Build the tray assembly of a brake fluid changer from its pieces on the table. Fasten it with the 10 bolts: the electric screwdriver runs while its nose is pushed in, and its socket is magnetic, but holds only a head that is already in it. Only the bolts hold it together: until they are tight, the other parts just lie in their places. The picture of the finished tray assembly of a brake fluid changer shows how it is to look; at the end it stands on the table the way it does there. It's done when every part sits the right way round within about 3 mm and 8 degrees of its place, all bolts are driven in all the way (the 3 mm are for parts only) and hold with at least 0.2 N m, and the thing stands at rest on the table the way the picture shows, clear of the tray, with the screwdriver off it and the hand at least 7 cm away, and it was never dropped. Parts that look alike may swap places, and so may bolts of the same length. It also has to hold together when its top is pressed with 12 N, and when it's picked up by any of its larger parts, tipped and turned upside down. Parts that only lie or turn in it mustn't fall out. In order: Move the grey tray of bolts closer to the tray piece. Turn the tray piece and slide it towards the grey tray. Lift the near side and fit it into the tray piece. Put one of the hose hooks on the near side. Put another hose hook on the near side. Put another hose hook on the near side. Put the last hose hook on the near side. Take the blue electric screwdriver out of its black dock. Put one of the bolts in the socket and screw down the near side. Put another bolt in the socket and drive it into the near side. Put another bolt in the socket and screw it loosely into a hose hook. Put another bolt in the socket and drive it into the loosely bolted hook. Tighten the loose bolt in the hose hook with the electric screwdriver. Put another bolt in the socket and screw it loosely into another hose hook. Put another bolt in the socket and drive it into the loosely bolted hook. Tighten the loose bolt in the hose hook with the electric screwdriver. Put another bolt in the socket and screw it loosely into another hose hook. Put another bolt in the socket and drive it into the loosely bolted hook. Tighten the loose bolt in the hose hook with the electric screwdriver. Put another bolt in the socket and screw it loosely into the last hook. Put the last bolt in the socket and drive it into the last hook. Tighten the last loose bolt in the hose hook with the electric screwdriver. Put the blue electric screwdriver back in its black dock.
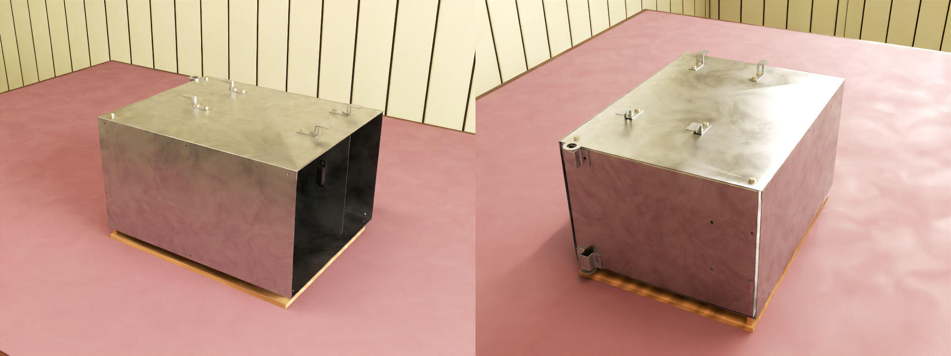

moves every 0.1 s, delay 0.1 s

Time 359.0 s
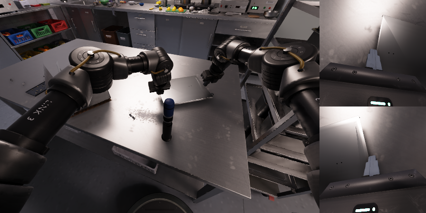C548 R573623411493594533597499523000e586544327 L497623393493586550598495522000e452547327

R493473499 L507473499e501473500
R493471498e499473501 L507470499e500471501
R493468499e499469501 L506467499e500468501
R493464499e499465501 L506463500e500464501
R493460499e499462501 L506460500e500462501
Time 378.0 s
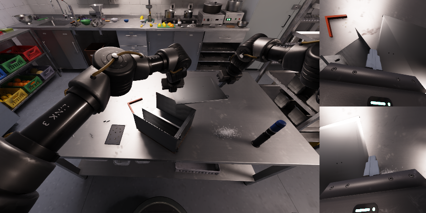C548 R592619403497594534599499513000e604538319 L514619393498586550599496512000e468546323

R474497508500496501500 L489498500500498498500 B500500466
R475498507500496502500 L489497500501498498500 B500500471
R475498507500496502500 L490497500501499498500 B500500478
R474498507500496502500 L489498499500499498500 B500500483
R472498507501496502500 L487498499500498498500 B500500489
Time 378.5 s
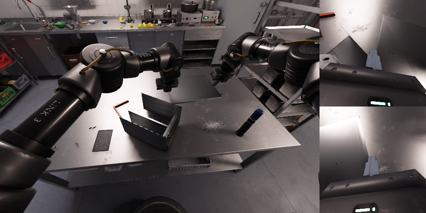C548 R582618407495594533598499518000e594539323 L505618393495586551598495517000e459544326

R472498507501496501500 L487498500500498498500
R473498507500496501500 L488498500500498498500
R476498506 L491498499500499498500
R481498504500497502500 L496498499
R487498501 L501498499500500498500
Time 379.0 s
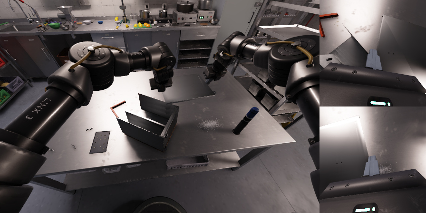C548 R574618411494594533598498522000e586541326 L498619393493586550598495521000e453544327

hold
hold
hold
hold
hold
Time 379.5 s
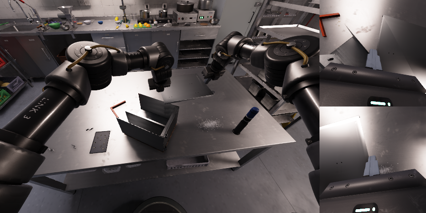C548 R573618411494594533597498523000e585541327 L497619393493586550597495522000e452544327

hold
R500499499500500500500 L500499499500500500500
hold
hold
hold
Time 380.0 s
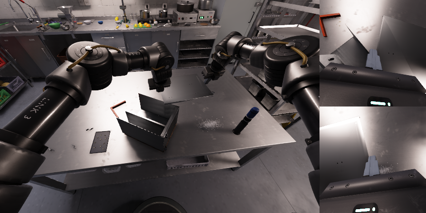C548 R573618411494594533597498523000e585541327 L496619393492586550597496522000e453544327

hold
hold
hold
hold
hold
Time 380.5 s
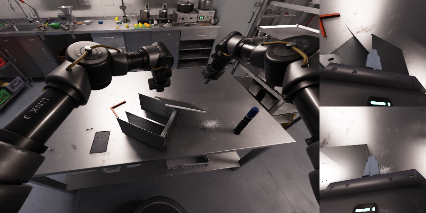C548 R573618411494594533597498523000e585541327 L497619393493586550597495522000e453544327

hold
hold
L500500500
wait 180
R503500499 L502500500 B504500493
R514500494500502500500 L512500500500502500500 B511500477
R532501488500505500500 L529501500500505500500 B520499459
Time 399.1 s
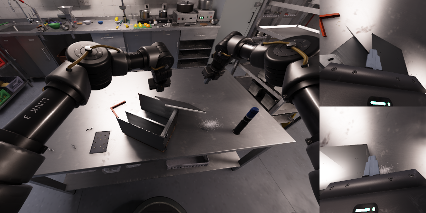C548 R574618411494594533597498523000e590540327 L498618394493586550597495522000e457544329

R546503484500507501500 L543502501500506501500 B526499448
R545503485500506501500 L543501500500506501500 B527499447
R523501491 B522499456
R494497499500499500500 L494497498500500499500 B514500471
R465494508500496499500 L467496498501496499500
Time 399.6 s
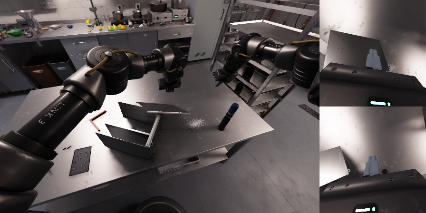C548 R588620404495594533599499515000e598539320 L510619392496587550599497514000e462545323

R450495515500494498500 L453497499501494499500
R454497515500494499500 L458500500500494499500
R474500511500496500500 L477501501
R495503505 L495501500
L503499499500499501500
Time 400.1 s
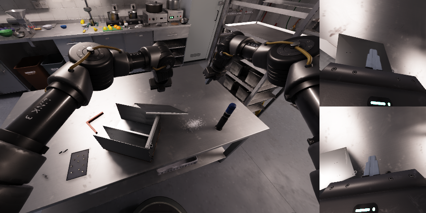C548 R574618411494594533597498523000e589541326 L498619394494586550598495521000e456544327

R502499499
hold
R495498500 L496500500
hold
hold
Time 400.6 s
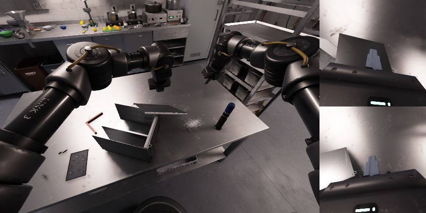C548 R573618411494594533597498523000e586541327 L497618394493586550597495522000e453544327

hold
hold
hold
hold
hold
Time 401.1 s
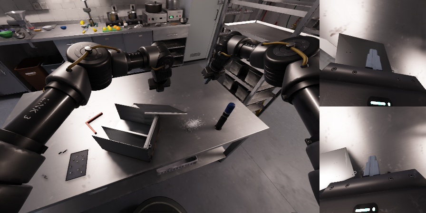C548 R573618411494594533597499523000e585541327 L497618393493586550597496522000e453544327

hold
hold
hold
hold
hold
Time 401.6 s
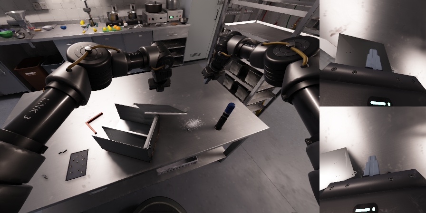C548 R573618411494594533597499523000e585541327 L497618393493586550597496522000e453544327

hold
hold
hold
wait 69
R498501500 L498500500
R496504499 L495500500
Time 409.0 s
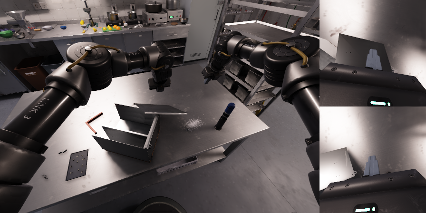C548 R573618411494594533597499523000e585541327 L496618394493586550597496522000e452544327

R490509499500500501500 L490500499499499500500
R484515499499499503500 L485501499498498501500
R478520498499499505500 L479503499496497501500
R474524497499499506500 L473505498495497502500
R473526497499499507500 L470506497493496502500
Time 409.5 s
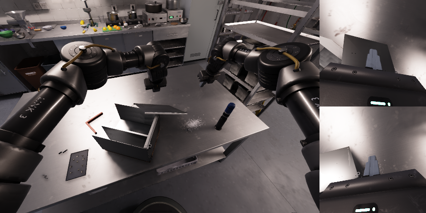C548 R564627410488594532597504524000e584547328 L488620393489588545597498526000e447544328

R472527497498498509500 L469507496491495503500e495495500
R473527497498498511500 L469508496490493503500
R474528496498498511500 L470508496491493503500e504495499
R475529496498498511500 L471510494490493504500
R475529495497497511500 L472510494491494504500e507499499
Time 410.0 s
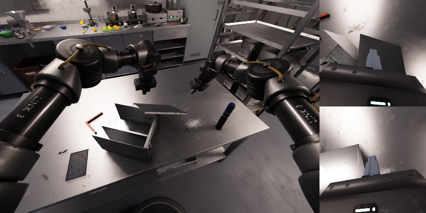C548 R552639409473592528594520526000e581555329 L474623391482593531594507534000e446542328

R476528494498498510500 L475513493492494503500
R477530493498498509500 L477515493493495503500
R481529493498498507500 L482516493494496502500
R485526493499498506500 L487514494496497502500
R490521494500500504500 L491512495
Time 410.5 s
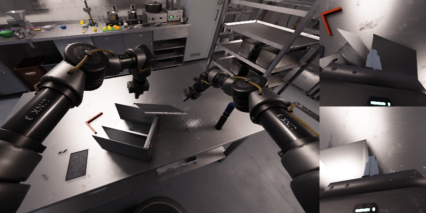C548 R540655405457587523589536529000e575571328 L462631388475595517590516541000e448546328

R493515495500500502500 L495508497499499501500
R496509497 L498504498
R498505498
L499501499
hold
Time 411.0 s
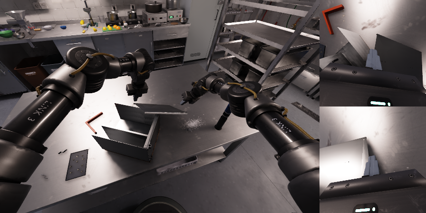C548 R538659404455587523588538529000e574575327 L461633387474595516589518542000e447548329

R500500500
hold
L500500499
hold
L500500500
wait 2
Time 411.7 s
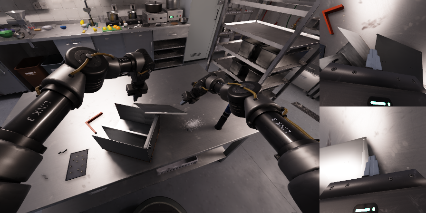C548 R538660404455587523588538529000e574575327 L461633387474595516589518542000e447548329

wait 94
R500501499 L500501499
R500503497 L499503498
R499506495499500500500 L497507497499500500500
R498509493 L496510496
R497510493499500500500 L497511496499500500500
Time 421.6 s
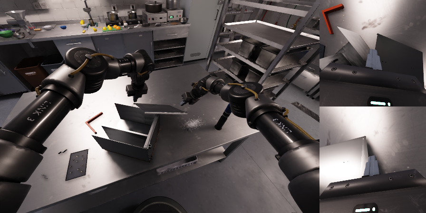C548 R538661403455587522588538529000e575576327 L460635386474595515589518542000e446549329

R498510493499500500500 L498511496499500500500
R498508494 L499509495
R498507494 L500507495
R498506495 L501505495
R499505495 L501505495
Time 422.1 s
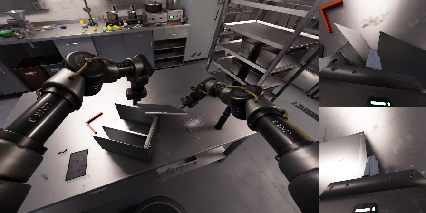C548 R537666400455587521588538528000e576578326 L459640384474595514589518542000e444551329

R499504497 L500504496
R499502498
L500501499
hold
hold
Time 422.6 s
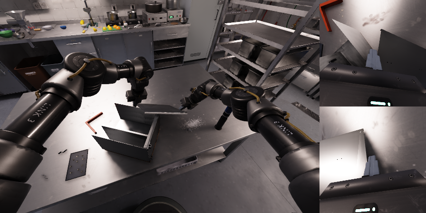C548 R536667398455587521588538528000e577579326 L460641383474595514589518542000e443552329

hold
hold
R500500500
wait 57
L501500499
R499499499
R498499499 L502500499
R497498499 L502499499
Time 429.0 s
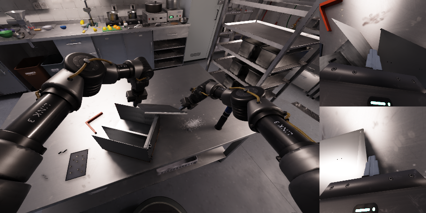C548 R536667398455587521588538528000e578579326 L460641382474595514589518542000e443552329

R497498499 L502499499
R498498499 L502499500
R498499499 L501500500
hold
hold
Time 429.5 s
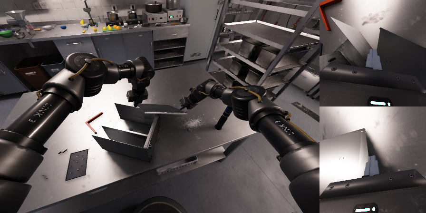C548 R535667398455587521588538528000e578578326 L461641382474595514589518542000e444552329

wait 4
R499499499 L502500499
R497498499 L504500500
R495497499 L506501500
R493497498 L506502501
R491496498 L507502501
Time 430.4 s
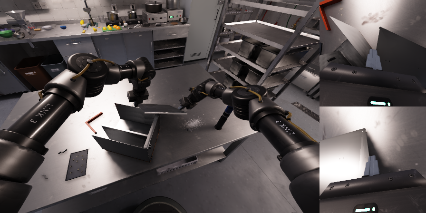C548 R534666398456587521588537528000e578577326 L462641382473595514589519542000e446553329

L507502501
R492497498
hold
hold
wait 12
Le498510500
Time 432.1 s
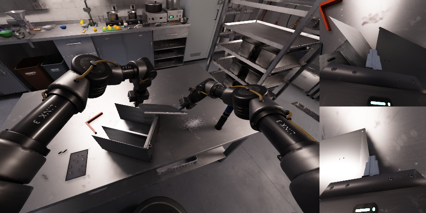C548 R534666398457588522589537527000e578577326 L462642383472595514589520542000e447553329

hold
R491496498 L506501499
R491495498 L507499499
R491493498 L507498499
R491491499 L507496500
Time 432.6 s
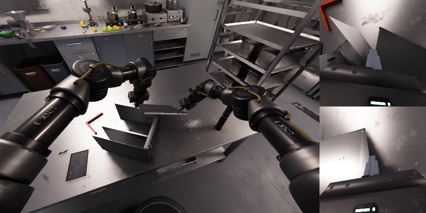C548 R535667397457588521589536527000e578578326 L462643382472595514588520542000e447556329

R491490498 L507494500
R491489498 L507493500
R492489498 L507492500
R492489499 L507493500
R492490499 L507494500
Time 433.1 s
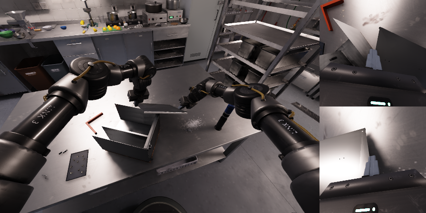C548 R534664397457588522589536527000e580575326 L462640382472595514588520542000e446554329

R491491498 L507495500
R491493498 L507496500
R491494498
hold
hold
